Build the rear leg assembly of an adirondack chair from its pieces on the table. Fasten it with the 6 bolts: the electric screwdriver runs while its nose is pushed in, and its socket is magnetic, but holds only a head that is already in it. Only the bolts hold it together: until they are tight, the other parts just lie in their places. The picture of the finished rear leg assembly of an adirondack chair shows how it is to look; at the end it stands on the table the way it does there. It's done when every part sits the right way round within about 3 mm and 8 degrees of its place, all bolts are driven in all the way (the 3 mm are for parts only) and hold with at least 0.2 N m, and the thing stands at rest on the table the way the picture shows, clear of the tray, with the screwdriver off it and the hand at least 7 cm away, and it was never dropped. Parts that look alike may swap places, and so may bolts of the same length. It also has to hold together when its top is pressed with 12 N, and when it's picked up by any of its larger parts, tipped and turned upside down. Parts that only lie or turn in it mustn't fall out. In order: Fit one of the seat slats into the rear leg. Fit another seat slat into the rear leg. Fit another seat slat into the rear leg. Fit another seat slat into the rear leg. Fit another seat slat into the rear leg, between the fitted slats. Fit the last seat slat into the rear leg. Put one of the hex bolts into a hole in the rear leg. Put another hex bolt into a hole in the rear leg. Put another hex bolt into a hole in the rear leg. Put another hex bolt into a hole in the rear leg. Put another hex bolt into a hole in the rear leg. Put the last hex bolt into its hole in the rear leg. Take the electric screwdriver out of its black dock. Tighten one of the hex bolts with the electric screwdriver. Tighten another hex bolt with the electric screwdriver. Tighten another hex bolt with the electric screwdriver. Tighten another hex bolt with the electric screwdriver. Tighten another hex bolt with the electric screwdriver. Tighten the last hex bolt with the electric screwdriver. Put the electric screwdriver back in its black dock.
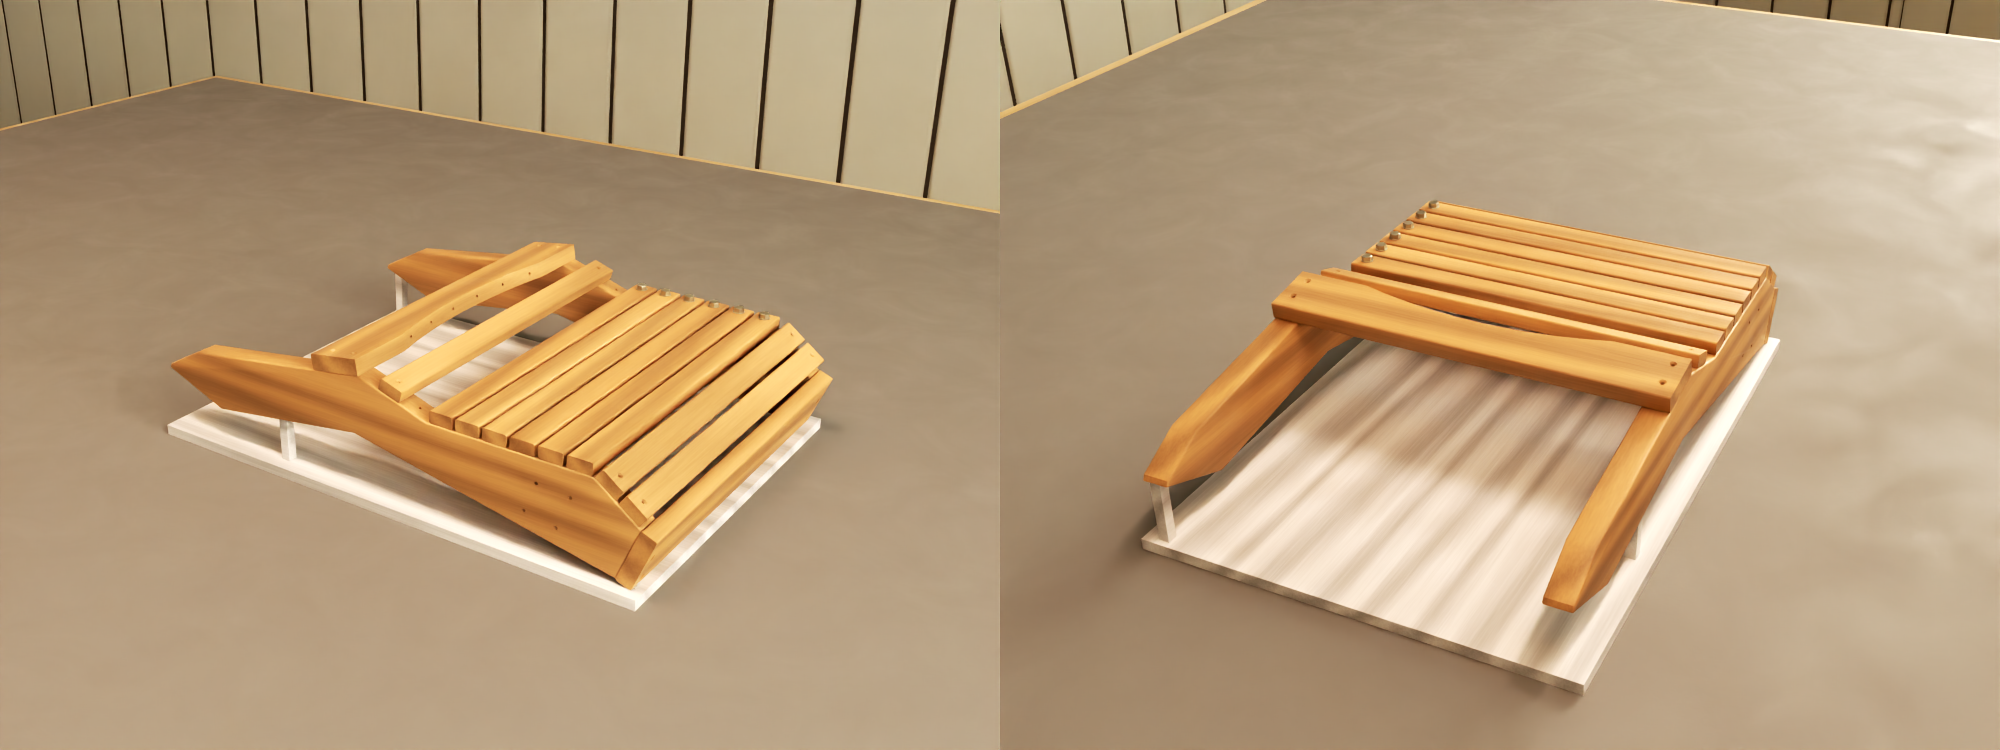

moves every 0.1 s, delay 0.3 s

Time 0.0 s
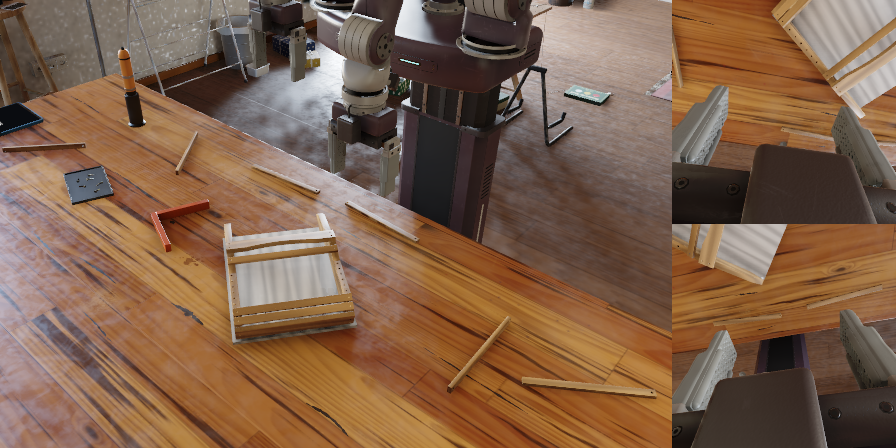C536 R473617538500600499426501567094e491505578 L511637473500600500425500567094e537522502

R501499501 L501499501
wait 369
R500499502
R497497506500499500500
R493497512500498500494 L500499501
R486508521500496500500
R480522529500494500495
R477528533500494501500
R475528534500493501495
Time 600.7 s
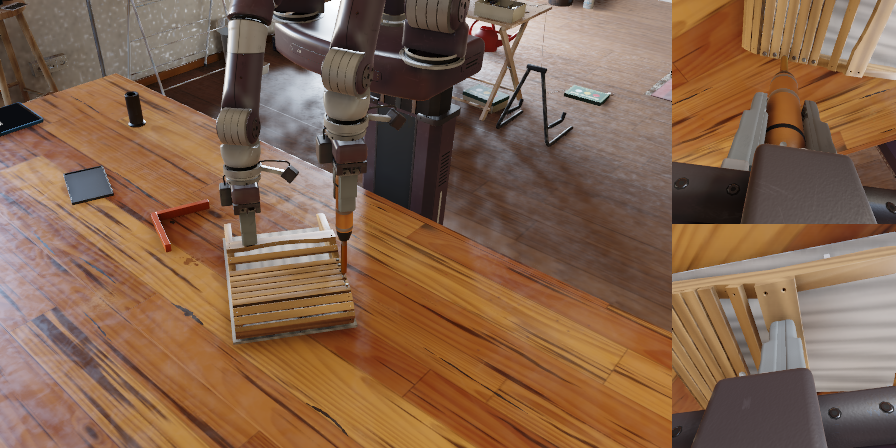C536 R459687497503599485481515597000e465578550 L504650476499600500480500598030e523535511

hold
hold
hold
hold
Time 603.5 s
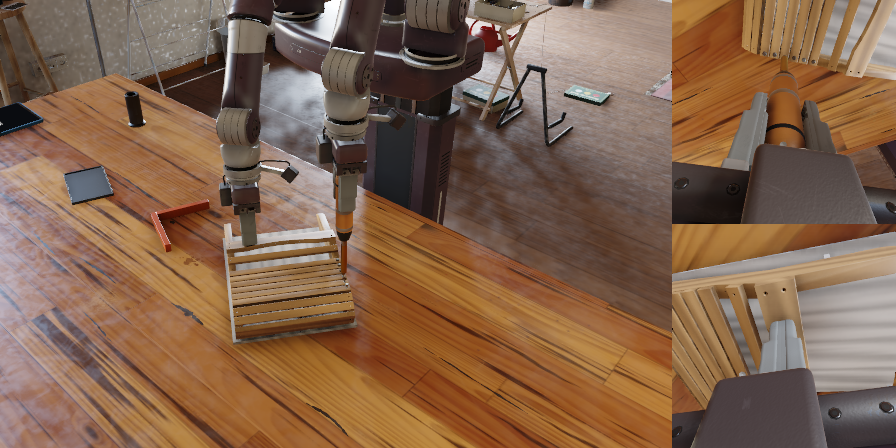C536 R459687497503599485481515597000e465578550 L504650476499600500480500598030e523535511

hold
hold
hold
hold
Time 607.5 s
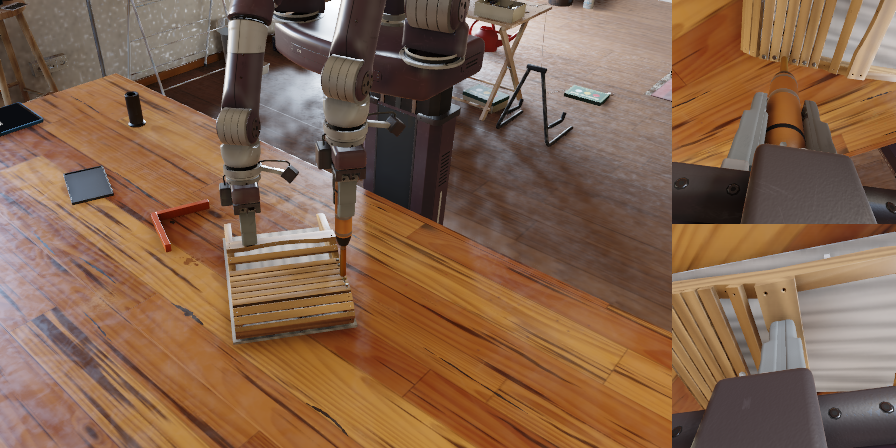C536 R459687497503599485481515597000e465578550 L504653476499600500480500598030e522537509

L500502502
hold
L500502501
hold
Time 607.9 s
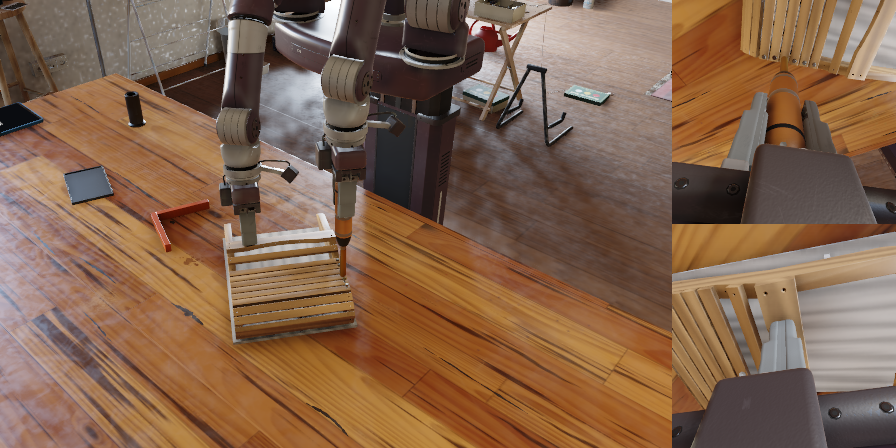C536 R459687497503599485481515597000e465578550 L504653476499600500480500598030e522537509

L500502501
hold
hold
L500503501
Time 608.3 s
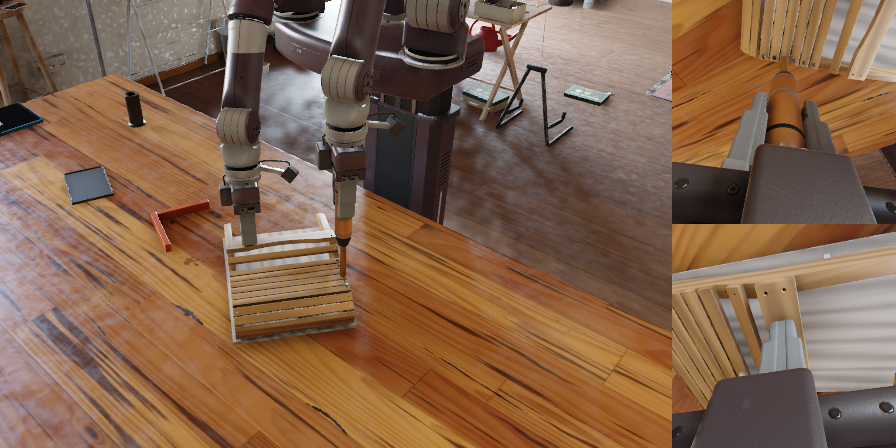C536 R459687497503599485481515597000e465578550 L504653476499600500480500598030e522537509

hold
hold
hold
hold
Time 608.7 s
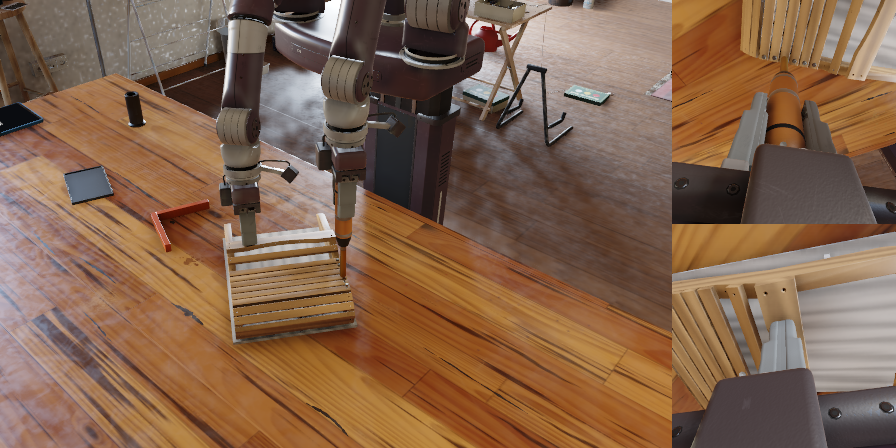C536 R459687497503599485481515597000e465578550 L504654476499600500480500598030e522537509

hold
hold
L500503501
hold
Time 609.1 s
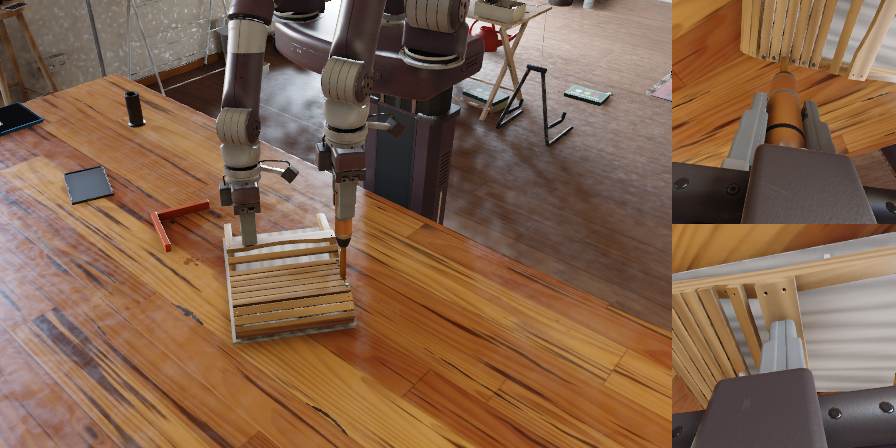C536 R459687497503599485481515597000e465578550 L504654476499600500480500598030e522537509

L500502501
hold
hold
L500503501
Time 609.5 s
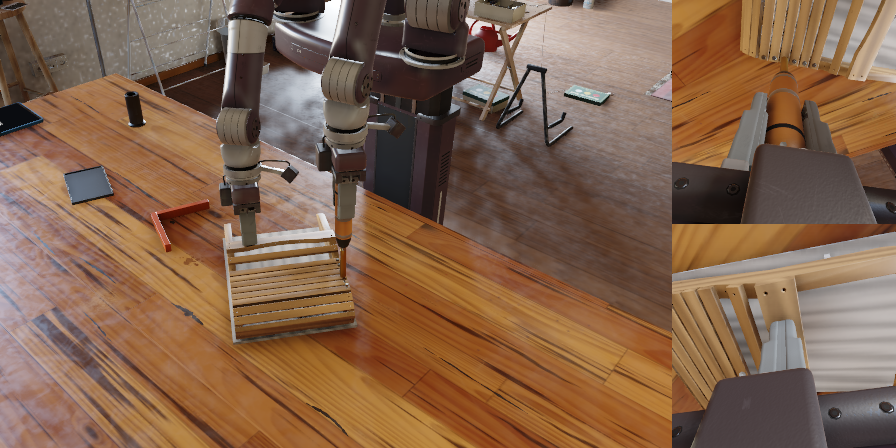C536 R459687497503599485481515597000e465578550 L504654476499600500480500598030e522537509

hold
hold
hold
hold
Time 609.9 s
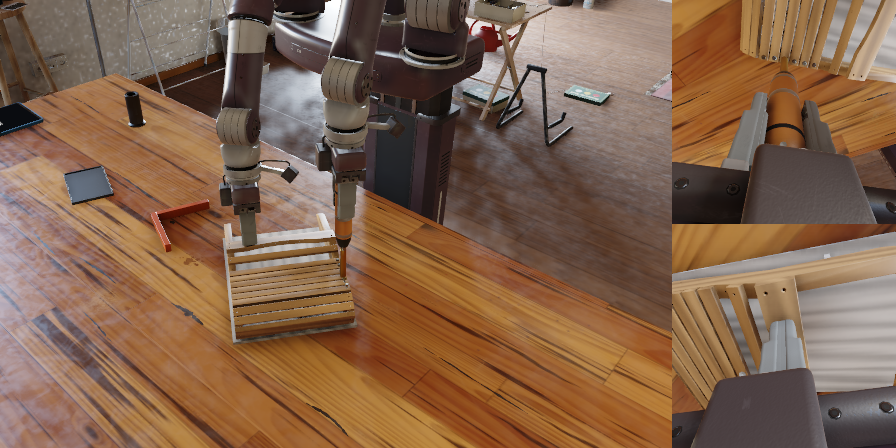C536 R459687497503599485481515597000e465578550 L504654476499600500480500598030e522537508

hold
hold
hold
hold
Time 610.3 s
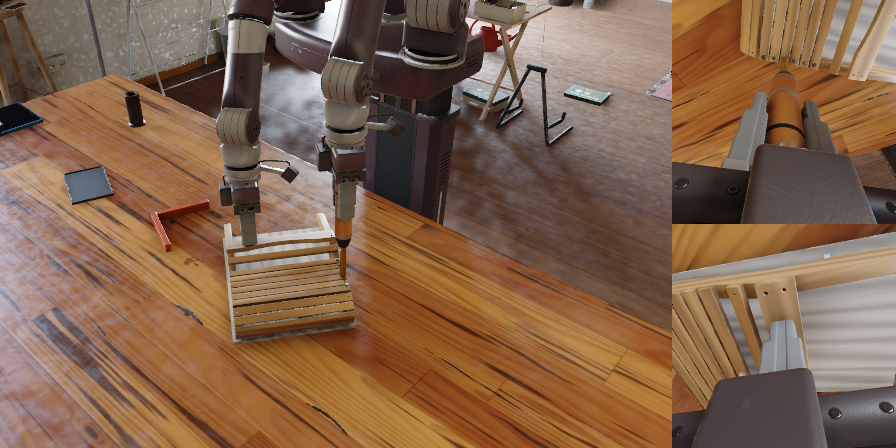C536 R459687497503599485481515597000e465578550 L504654476499600500480500598030e522537508

hold
hold
hold
hold
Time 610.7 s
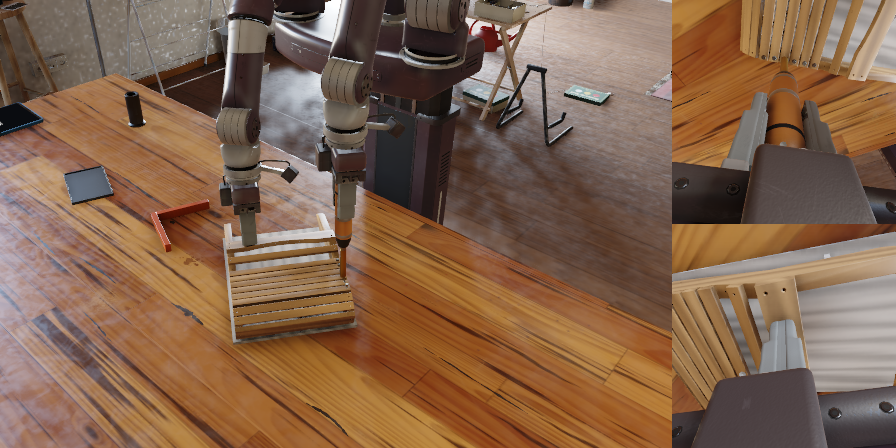C536 R459687497503599485481515597000e465578550 L504654476499600500480500598030e522537508

hold
hold
hold
hold
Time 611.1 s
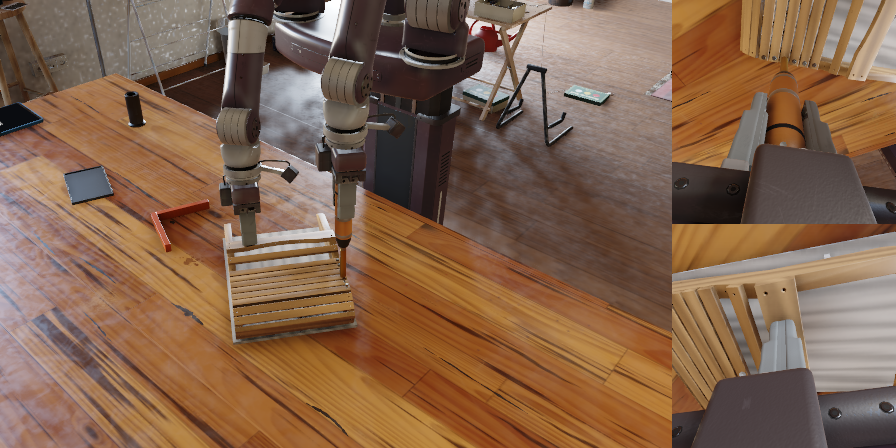C536 R459687497503599485481515597000e465578550 L504654476499600500480500598030e522537508

hold
hold
hold
hold
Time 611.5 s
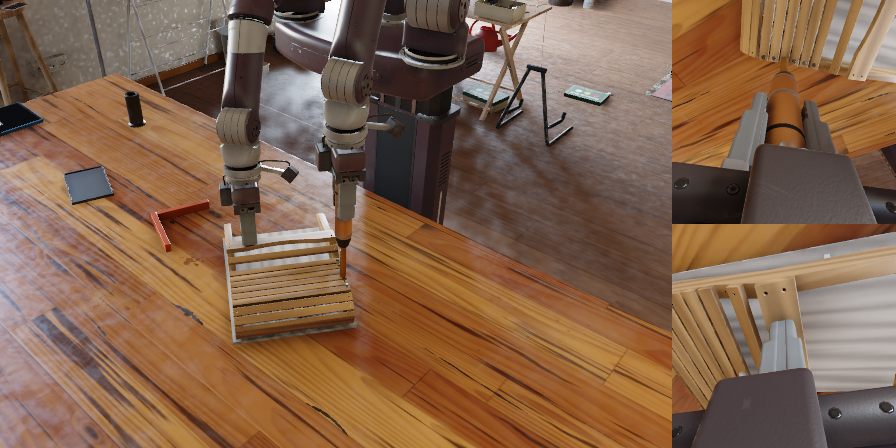C536 R459687497503599485481515597000e465578550 L504654476499600500480500598030e522537508

hold
hold
hold
hold
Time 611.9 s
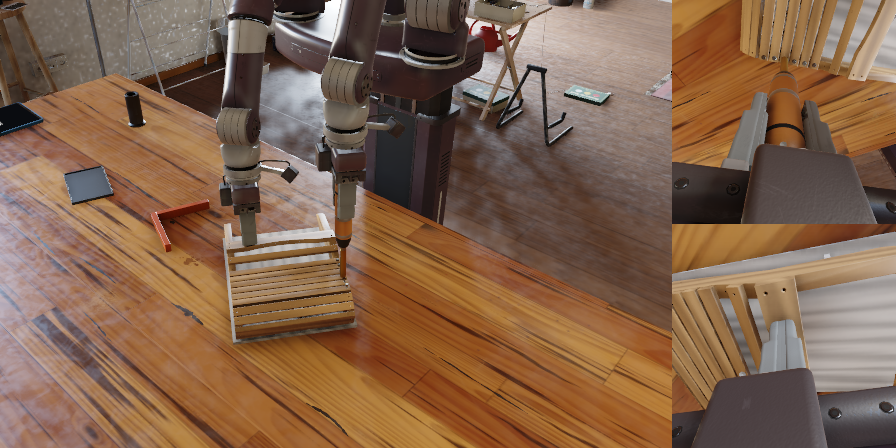C536 R459687497503599485481515597000e465578550 L504654476499600500480500598030e522537508

hold
hold
hold
hold
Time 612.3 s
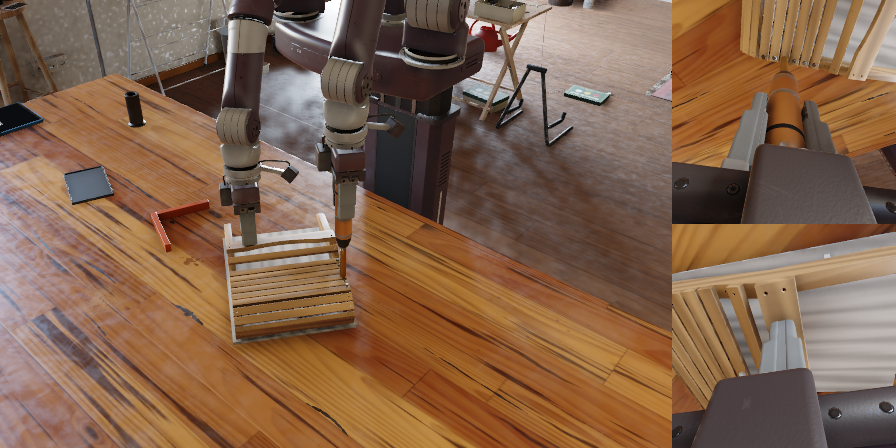C536 R459687497503599485481515597000e465578550 L504654476499600500480500598030e522537508

hold
hold
hold
hold
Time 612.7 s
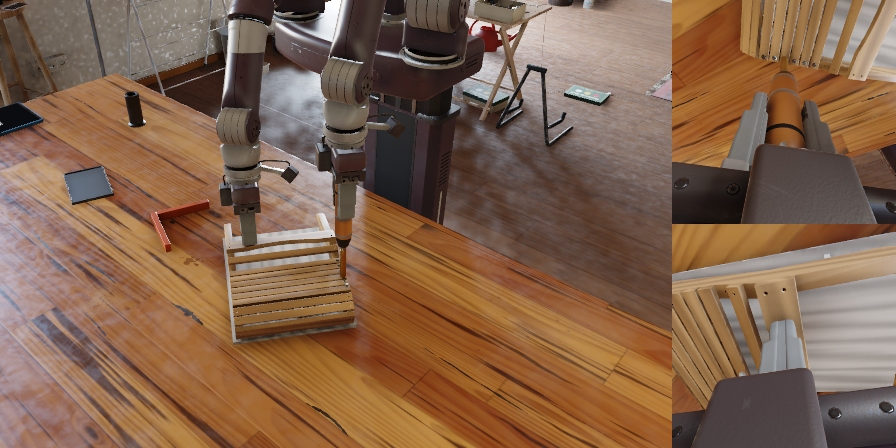C536 R459687497503599485481515597000e465578550 L504654476499600500480500598030e522537508

hold
hold
hold
hold
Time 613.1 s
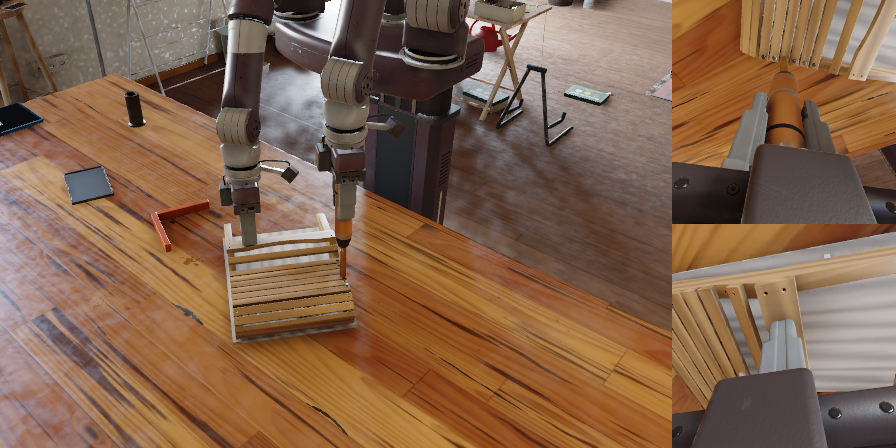C536 R459687497503599485481515597000e465578550 L504654476499600500480500598030e522537508

hold
hold
hold
hold
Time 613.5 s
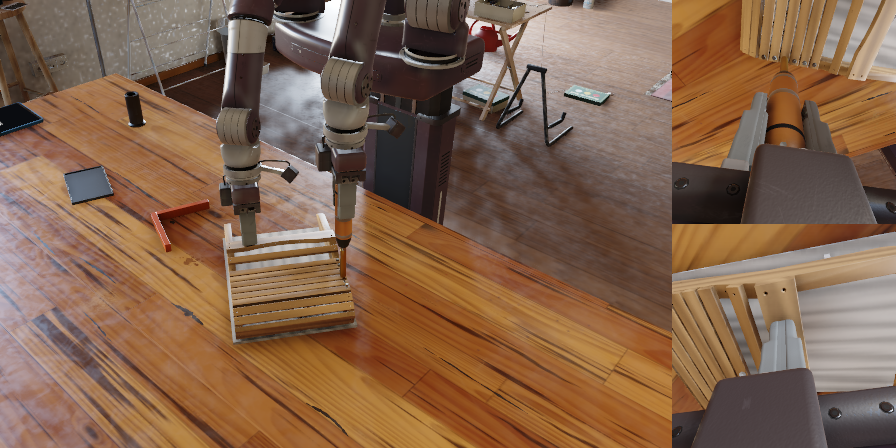C536 R459687497503599485481515597000e465578550 L504654476499600500480500598030e522537508

hold
hold
hold
hold
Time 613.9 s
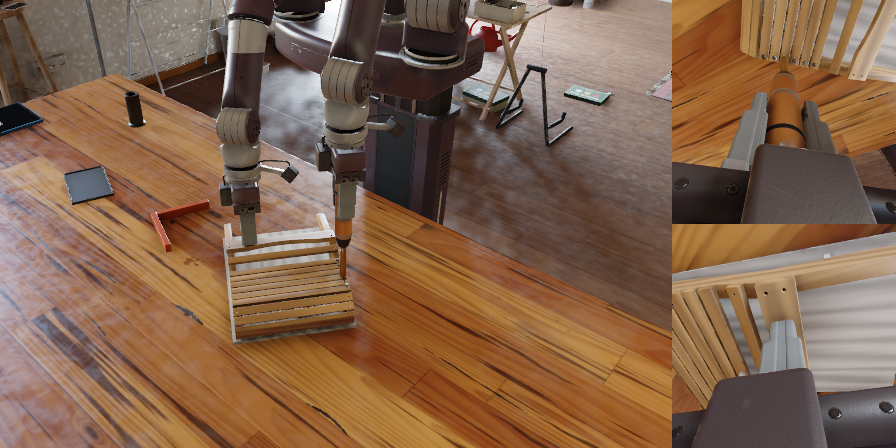C536 R459687497503599485481515597000e465578550 L504654476499600500480500598030e522537508

hold
hold
hold
hold
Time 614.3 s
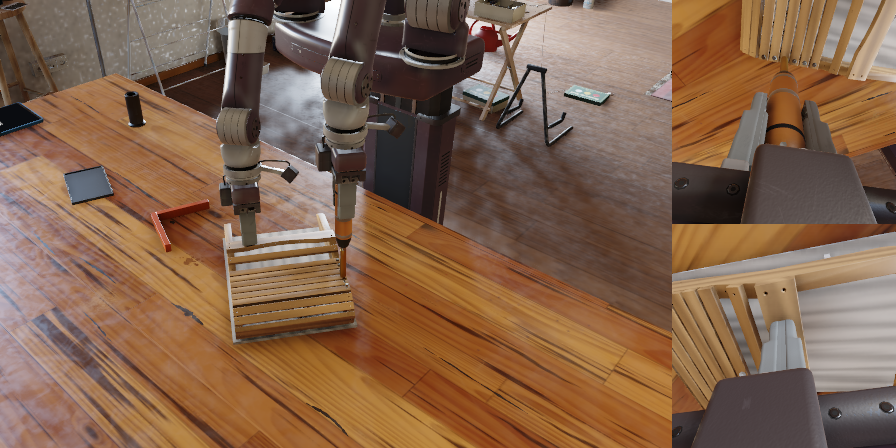C536 R459687497503599485481515597000e465578550 L504654476499600500480500598030e522537508

hold
hold
hold
hold
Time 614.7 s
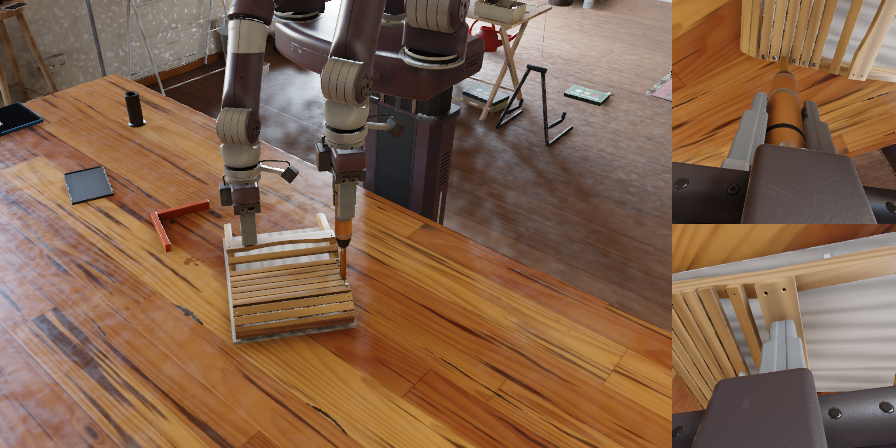C536 R459687497503599485481515597000e465578550 L504654476499600500480500598030e522537508

hold
hold
hold
hold
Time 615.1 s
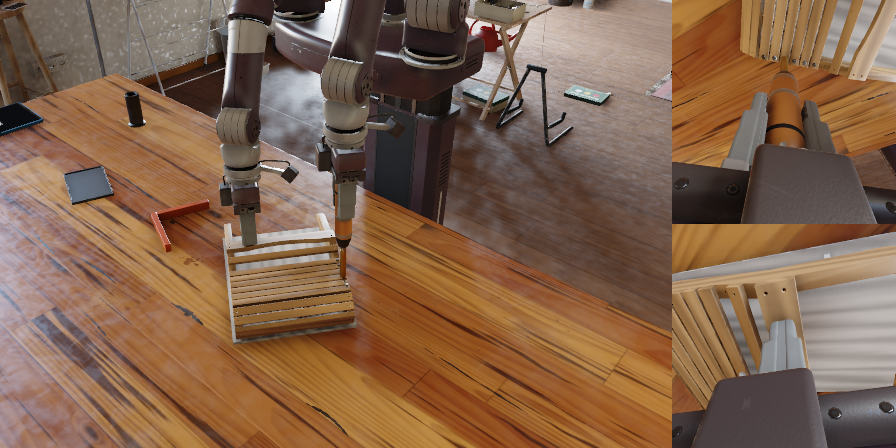C536 R459687497503599485481515597000e465578550 L504654476499600500480500598030e522537508

hold
hold
hold
hold
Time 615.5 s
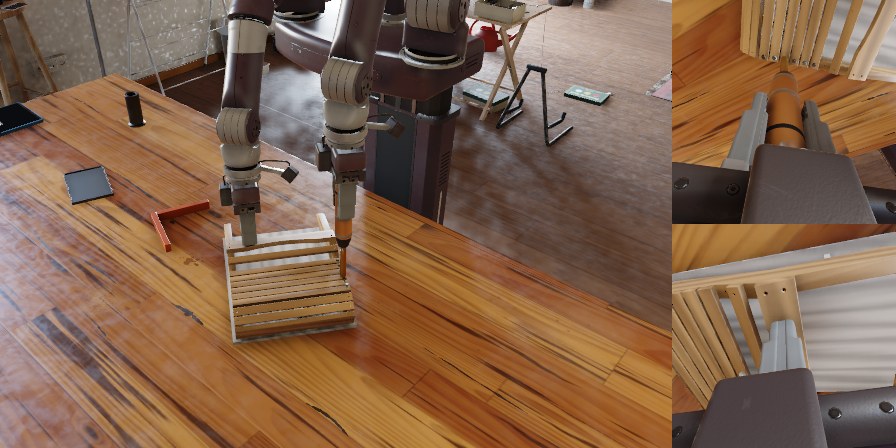C536 R459687497503599485481515597000e465578550 L504654476499600500480500598030e522537508

hold
hold
hold
hold
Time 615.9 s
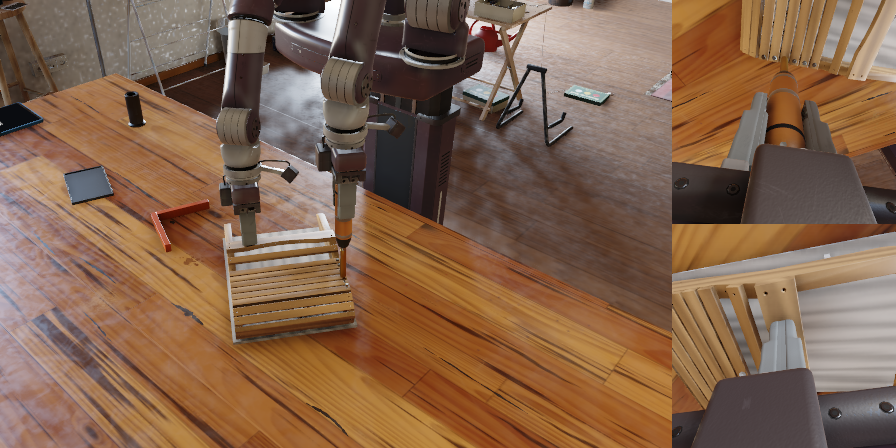C536 R459687497503599485481515597000e465578550 L504654476499600500480500598030e522537508

hold
hold
hold
hold
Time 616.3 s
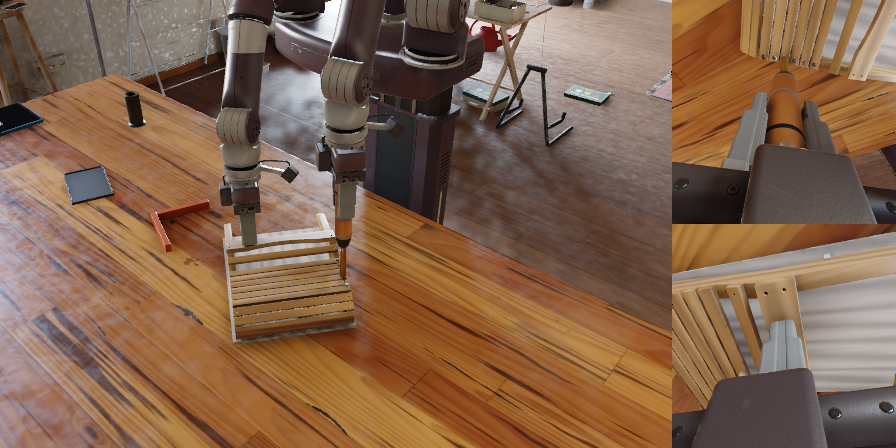C536 R459687497503599485481515597000e465578550 L504654476499600500480500598030e522537508

hold
hold
L499500501
L499495501
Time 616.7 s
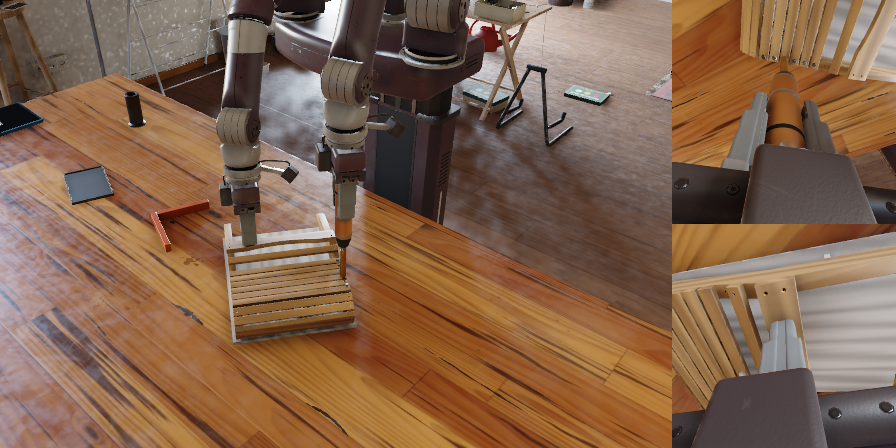C536 R459687497503599485481515597000e465578550 L504654476499600500480500598030e522537508

L500491500
L500489497
L501488494
L502494493
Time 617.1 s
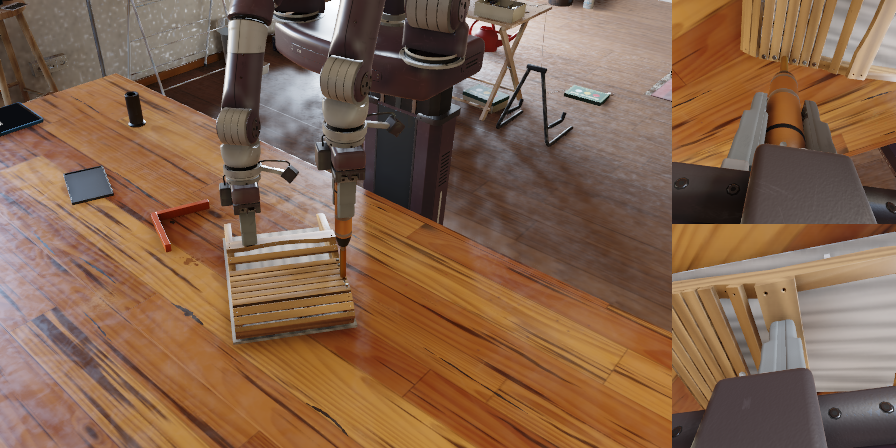C536 R459687497503599485481515597000e465578550 L504653476499600500481500598030e522536509

L502498493
hold
hold
hold
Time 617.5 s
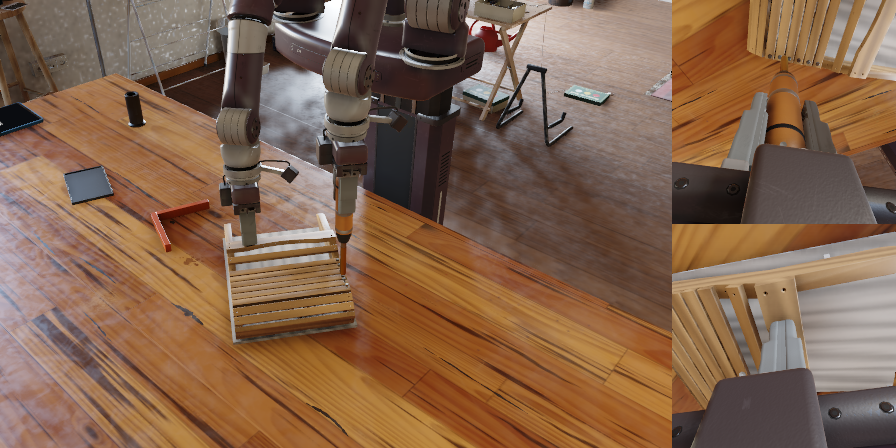C536 R459687497503599485481515597000e465578550 L504650473499600500480500598030e523536509

hold
hold
hold
hold
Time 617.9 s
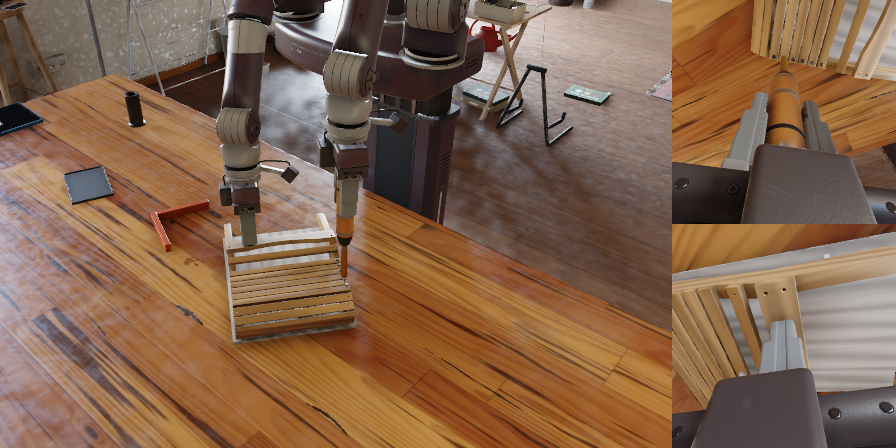C536 R459687497503599485481515597000e465578550 L504650473499600500480500598030e523536509

hold
hold
hold
hold
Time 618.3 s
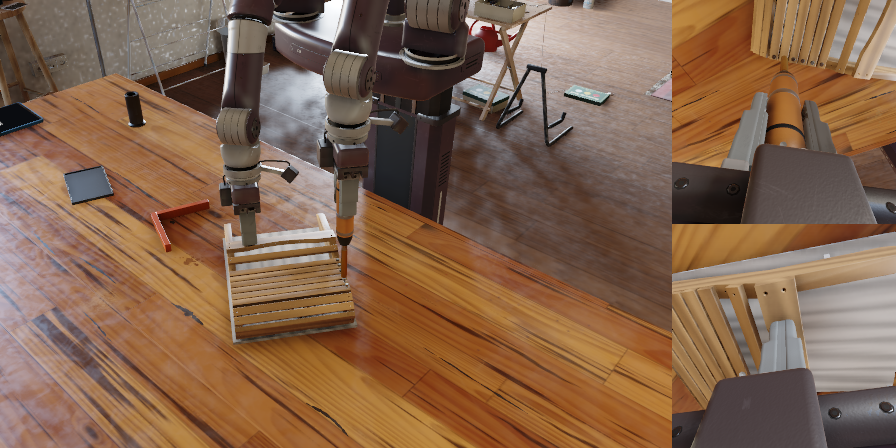C536 R459687497503599485481515597000e465578550 L504650472499600500480500598030e523536509

hold
hold
hold
hold
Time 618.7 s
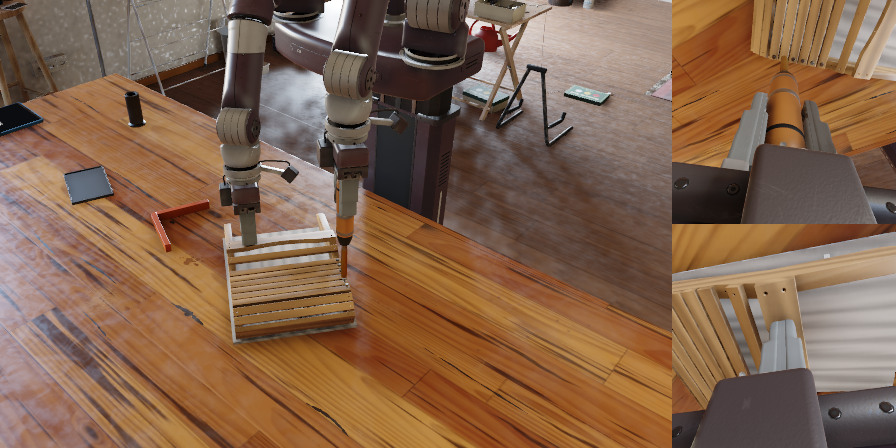C536 R459687497503599485481515597000e465578550 L504650472499600500480500598030e523536509

hold
hold
hold
hold
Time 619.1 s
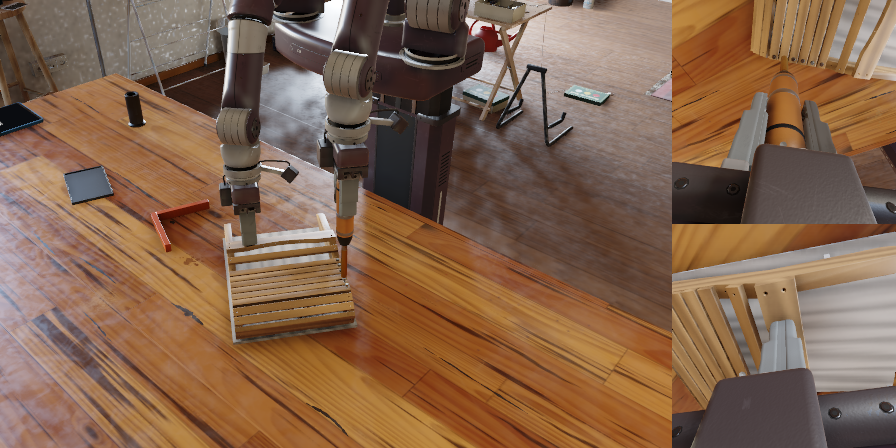C536 R459687497503599485481515597000e465578550 L504650472499600500480500598030e523536509

hold
hold
hold
hold
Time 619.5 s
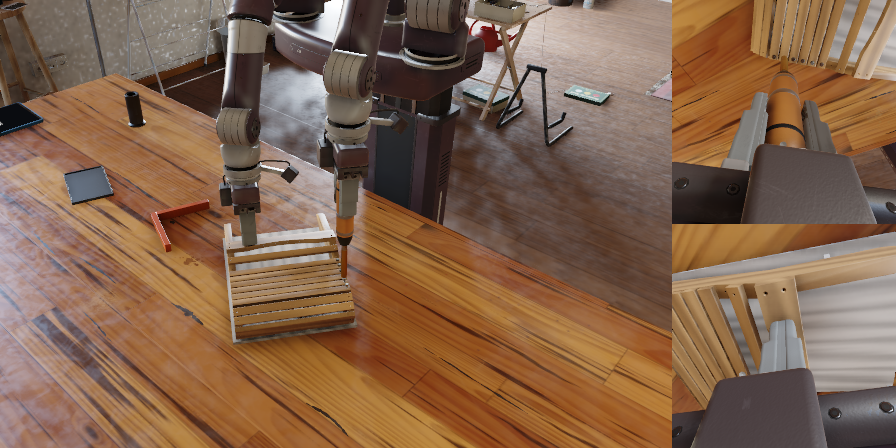C536 R459687497503599485481515597000e465578550 L504650472499600500480500598030e523536509

hold
hold
hold
hold
